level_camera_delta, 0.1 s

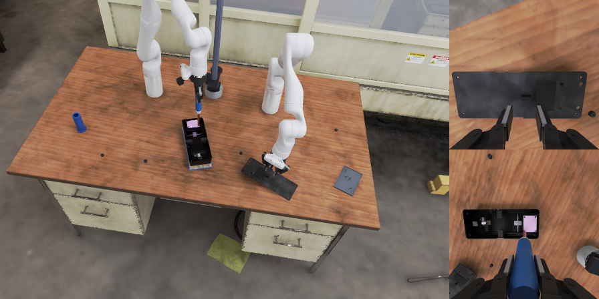R -59 1125 1188, 0 100 -1, -20 1 98, 30. L 287 1304 914, -9 99 7, -85 -11 51, 34. Camera 2151, 4 79 62, 100 -5 0

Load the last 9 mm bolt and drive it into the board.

R501501500501500501490 L500500500
